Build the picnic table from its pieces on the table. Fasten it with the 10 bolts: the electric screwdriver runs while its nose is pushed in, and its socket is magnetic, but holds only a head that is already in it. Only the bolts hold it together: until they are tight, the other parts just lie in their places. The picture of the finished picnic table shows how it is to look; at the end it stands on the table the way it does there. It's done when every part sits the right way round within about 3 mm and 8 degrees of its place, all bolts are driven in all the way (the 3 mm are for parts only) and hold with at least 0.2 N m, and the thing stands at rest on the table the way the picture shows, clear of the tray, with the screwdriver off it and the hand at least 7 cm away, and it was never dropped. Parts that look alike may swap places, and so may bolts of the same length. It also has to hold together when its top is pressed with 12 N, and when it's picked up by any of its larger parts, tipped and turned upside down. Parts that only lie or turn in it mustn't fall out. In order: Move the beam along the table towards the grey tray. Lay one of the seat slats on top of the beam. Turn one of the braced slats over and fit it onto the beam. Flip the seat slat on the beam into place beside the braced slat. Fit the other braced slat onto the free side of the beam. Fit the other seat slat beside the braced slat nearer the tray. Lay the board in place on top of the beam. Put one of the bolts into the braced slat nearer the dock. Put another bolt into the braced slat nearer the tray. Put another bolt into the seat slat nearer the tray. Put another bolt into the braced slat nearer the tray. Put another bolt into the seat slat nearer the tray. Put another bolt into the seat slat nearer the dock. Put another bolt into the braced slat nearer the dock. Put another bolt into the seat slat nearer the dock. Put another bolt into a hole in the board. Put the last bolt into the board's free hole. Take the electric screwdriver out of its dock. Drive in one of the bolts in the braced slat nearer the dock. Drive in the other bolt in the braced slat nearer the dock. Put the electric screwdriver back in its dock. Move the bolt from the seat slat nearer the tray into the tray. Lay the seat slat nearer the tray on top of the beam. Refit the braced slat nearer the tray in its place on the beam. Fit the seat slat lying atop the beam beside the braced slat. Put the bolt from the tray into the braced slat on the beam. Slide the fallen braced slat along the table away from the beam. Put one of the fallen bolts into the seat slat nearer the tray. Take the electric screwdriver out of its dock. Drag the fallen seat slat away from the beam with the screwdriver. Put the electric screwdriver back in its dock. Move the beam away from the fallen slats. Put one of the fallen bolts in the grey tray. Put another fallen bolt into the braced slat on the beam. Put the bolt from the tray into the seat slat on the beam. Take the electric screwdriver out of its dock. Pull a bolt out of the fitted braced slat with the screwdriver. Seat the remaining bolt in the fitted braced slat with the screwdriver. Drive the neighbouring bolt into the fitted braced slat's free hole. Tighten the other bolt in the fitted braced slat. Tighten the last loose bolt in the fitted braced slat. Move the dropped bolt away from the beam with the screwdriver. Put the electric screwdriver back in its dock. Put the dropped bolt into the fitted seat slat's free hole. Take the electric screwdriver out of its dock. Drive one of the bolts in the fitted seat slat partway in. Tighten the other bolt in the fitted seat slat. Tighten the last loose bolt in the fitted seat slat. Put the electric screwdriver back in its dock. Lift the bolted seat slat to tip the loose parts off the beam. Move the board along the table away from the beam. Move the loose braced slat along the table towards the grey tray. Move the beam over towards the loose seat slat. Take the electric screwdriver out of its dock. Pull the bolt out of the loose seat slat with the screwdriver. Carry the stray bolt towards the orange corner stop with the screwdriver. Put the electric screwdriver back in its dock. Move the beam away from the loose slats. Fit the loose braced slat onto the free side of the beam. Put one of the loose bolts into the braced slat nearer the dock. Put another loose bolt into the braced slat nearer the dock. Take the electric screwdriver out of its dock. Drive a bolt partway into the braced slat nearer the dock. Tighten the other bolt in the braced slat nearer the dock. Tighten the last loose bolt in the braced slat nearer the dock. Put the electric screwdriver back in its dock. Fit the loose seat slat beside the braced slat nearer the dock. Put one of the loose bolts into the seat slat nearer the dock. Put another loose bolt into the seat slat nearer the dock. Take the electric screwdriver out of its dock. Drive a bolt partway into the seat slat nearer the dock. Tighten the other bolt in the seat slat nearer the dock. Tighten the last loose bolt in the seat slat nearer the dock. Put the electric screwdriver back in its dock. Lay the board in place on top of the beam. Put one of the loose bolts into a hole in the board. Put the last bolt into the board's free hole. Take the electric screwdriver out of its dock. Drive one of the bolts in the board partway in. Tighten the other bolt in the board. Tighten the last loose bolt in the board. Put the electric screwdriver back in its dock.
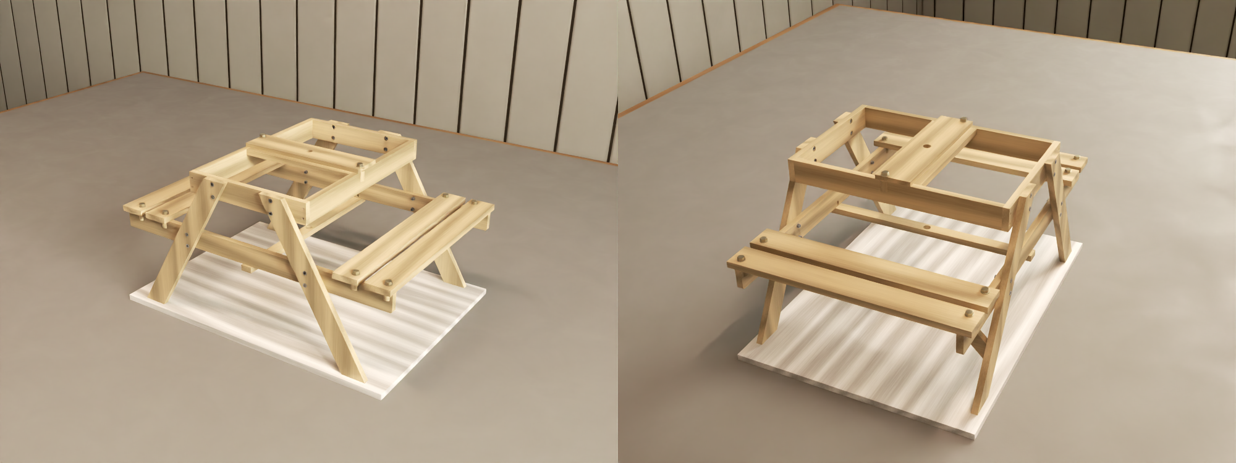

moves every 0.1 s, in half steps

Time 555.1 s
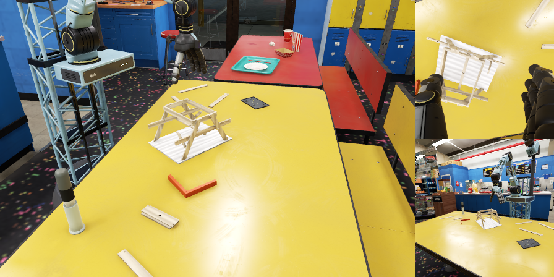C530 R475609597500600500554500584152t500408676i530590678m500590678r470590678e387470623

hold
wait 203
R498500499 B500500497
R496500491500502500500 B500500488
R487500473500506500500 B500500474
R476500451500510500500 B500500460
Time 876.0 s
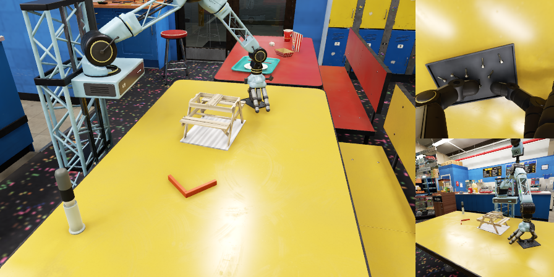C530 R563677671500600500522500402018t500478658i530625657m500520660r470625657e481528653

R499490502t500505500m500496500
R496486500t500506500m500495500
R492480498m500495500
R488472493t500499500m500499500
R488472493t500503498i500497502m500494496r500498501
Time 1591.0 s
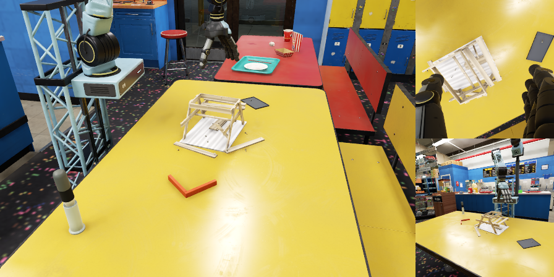C530 R510600620503600502579496561152t500408676i530590678m500591678r470591678e418464590

hold
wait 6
R500500500499502502500t500502500i500498500m500498500r500497500
R502504501498506504500t500506500i500494500m500494500r500494500
R503510504499514506500t500509500i500491500m500491500r500491500
R503520506496524512500t500510500i500490500m500490500r500490500
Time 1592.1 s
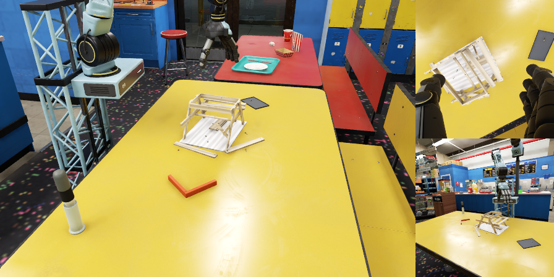C530 R510601620501600501582499557148t500413676i530584678m500584678r470584678e421464590

R503526511493534517500t500510500i500490500m500490500r500490500
R507534513489544521500t500509500i500490500m500490500r500490500
R507536513484548521500t500507500i500490500m500490500r500490500
R506538514478548520500t500506500i500489500m500489500r500489500
R505536516474548520500t500506500i500489500m500489500r500489500
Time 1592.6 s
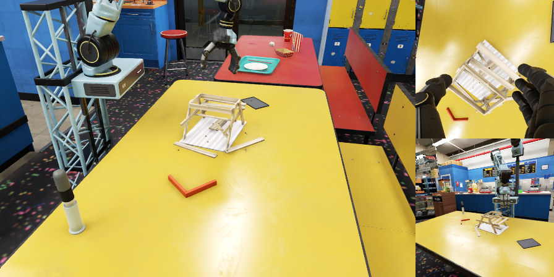C530 R511610623481598492596520518120t500425677i530568678m500568678r470568679e439472592

R504538518470546518500t500507500i500489500m500489500r500489500
R503538515467544514500t500508500i500489500m500489500r500489500
R502536517462540511500t500509499i500489500m500489500r500489500e568546548
R502536517458538507500t500509499i500488500m500489500r500489500
R505538516455536503500t500510500i500488500m500489500r500489500
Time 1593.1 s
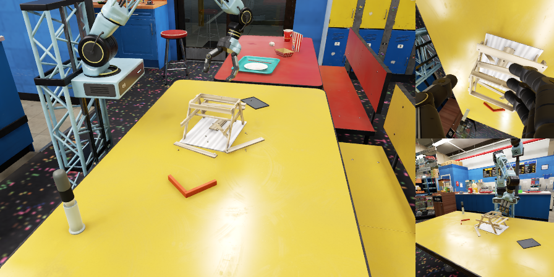C530 R512620627462589473591530470092t500436676i530551678m500552678r470552678e458485604

R505536516454532501500t500510500i500488500m500488500r500488500
R503534515452530497500t500511500i500488500m500488500r500488500
R501534514451528494500t500510500i500488500m500488500r500488500
R499534515448524491500t500510500i500488500m500488500r500488500
R501534514448520488500t500510500i500488500m500488500r500488500
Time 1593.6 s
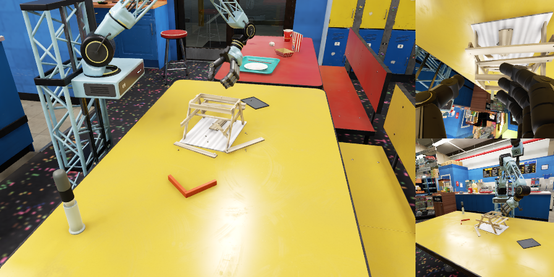C530 R512628630454575452579509439065t500448676i530535678m500536679r470536679e471499625

R501532514448518483500t500511500i500489500m500488500r500488500e526558582
R500532513448516479500t500512500i500494500m500494500r500494500
R500532513448512474500t500512500i500496500m500495500r500495500
R500532516449510473500t500513500
R499532515450508471500t500513500
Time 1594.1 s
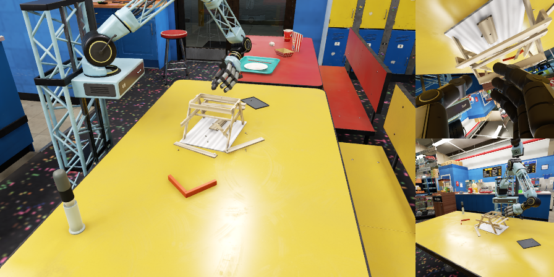C530 R513637634457551426563458435034t500466676i530523678m500523679r470523679e476515648

R498532512451504469500t500504499i500497499m500497499r500498499
R498532512453500466500t500510497i500494498m500494498r500494498e495564581
R498530512454498464500t500503500i500500499m500500499r500500499
R499528511455496460500i500502500m500502500r500502500
R497528510458494459500t500500501i500503501
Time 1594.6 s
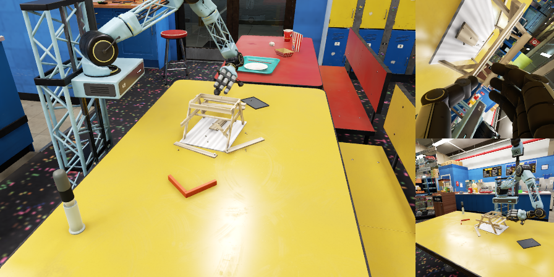C530 R513644636466528410543420459021t500475675i530520677m500520677r470520677e474533670

R497528510461492459500
R501526507463490460500
R498524504466490461500
R497522496472490467500e472560557
R498516487478492477500e473548547
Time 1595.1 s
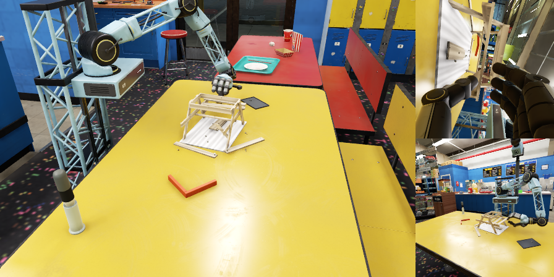C530 R513651638480504402507400494024t500475676i530522678m500522678r470522678e467550688

R497510485487494486500e478532533
R498504483495498493500
R496500486
R498500492
hold
